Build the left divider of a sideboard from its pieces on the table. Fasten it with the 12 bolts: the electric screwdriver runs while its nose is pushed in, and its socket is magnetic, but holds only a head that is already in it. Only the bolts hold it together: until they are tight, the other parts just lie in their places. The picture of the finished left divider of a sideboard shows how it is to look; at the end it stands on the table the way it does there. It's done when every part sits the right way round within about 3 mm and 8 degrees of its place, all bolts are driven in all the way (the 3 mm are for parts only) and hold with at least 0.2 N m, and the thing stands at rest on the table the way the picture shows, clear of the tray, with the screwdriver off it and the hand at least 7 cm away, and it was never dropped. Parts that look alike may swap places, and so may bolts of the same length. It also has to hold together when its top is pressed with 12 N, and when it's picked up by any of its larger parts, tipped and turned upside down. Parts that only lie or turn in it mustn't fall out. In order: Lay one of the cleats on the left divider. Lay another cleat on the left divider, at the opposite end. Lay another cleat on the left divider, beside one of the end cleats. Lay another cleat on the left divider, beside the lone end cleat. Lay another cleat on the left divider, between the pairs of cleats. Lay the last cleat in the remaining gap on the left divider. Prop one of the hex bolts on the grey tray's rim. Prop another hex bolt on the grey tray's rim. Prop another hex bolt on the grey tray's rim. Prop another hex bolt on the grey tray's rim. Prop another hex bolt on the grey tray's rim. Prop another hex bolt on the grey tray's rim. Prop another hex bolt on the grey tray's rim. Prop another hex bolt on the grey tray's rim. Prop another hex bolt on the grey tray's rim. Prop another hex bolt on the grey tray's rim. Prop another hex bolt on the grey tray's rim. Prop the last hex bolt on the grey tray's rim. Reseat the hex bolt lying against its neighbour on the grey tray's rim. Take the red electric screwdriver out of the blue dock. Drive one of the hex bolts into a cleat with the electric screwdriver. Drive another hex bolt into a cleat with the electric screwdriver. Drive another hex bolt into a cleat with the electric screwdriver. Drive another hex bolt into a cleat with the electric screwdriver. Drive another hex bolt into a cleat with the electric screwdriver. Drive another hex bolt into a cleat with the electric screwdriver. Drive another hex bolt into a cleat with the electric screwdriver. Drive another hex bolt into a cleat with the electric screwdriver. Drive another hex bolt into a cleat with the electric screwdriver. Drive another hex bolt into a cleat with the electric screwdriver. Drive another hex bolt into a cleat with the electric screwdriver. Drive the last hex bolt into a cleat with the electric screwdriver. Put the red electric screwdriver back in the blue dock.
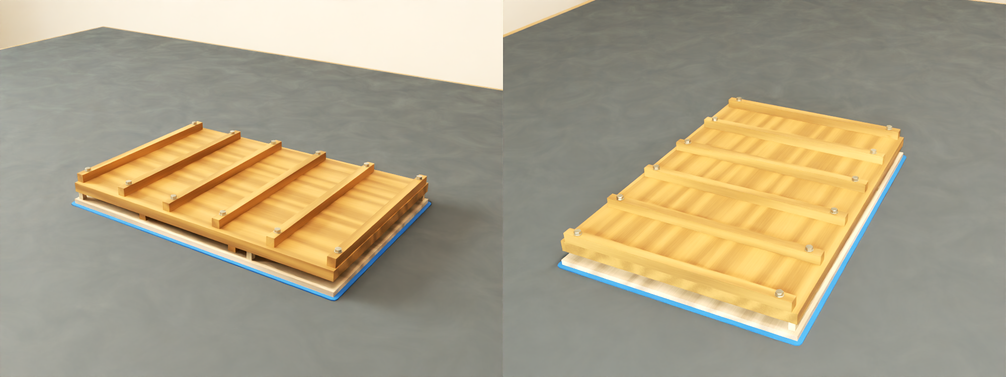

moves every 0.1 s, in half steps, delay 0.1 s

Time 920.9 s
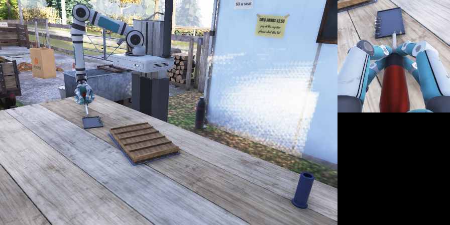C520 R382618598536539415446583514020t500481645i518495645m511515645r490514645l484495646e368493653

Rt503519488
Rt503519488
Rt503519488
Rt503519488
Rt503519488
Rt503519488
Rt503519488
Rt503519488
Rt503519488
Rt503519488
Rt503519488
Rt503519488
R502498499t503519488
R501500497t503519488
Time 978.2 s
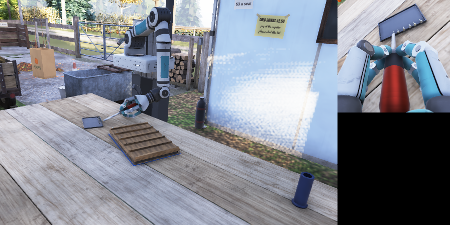C520 R445619565415539464528590532020t500481645i518494646m511514645r490514645l483494646e490494602

R494502500t502518489
R494502500t502518489
R494500500t502518489
R494500500t501518489
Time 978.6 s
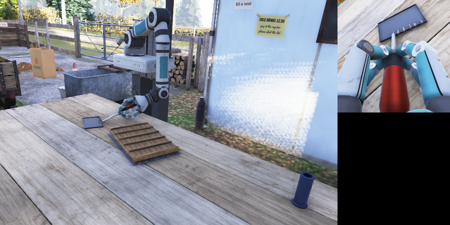C520 R444619564415539464528590532020t500481645i518494646m511514645r490514645l483494646e489494601

R492502501t501518489
R494502500t501518489
R492502501t501518489
R492502501t501518489
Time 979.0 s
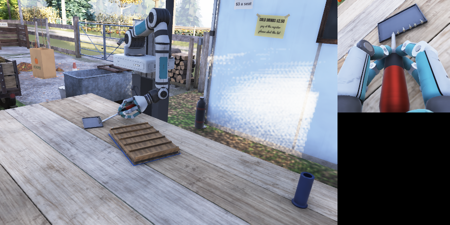C520 R443620564415539464528590532020t500481645i518494646m511514645r490514645l483494646e488495601

Rt501518489
R494500500t501518489
Rt501518489
R494502500t501518489
Rt501518489
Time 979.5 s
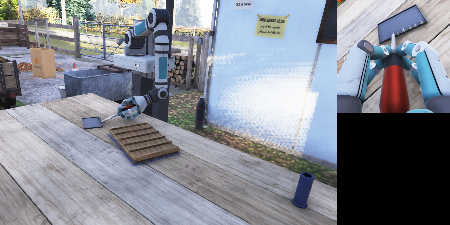C520 R443620564415539464528591532020t500481645i518494646m510514645r490514645l483494646e488495600

Rt501518489
Rt501518489
Rt501518489
Rt501518489
Rt501518489
Rt501518489
Rt501518489
Rt501518489
R493502498t501518489
R491504499t501518489
R491504499t501518489
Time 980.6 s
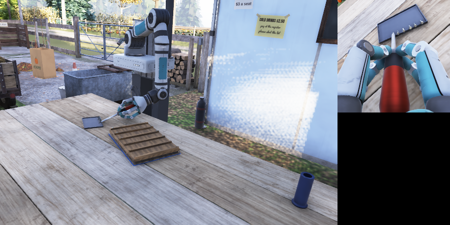C520 R442620564415539464528591532020t500481645i518494646m510514645r490514645l483494646e488495600

R491504499t501519489
Rt501519489
Rt501519489
Rt501518489
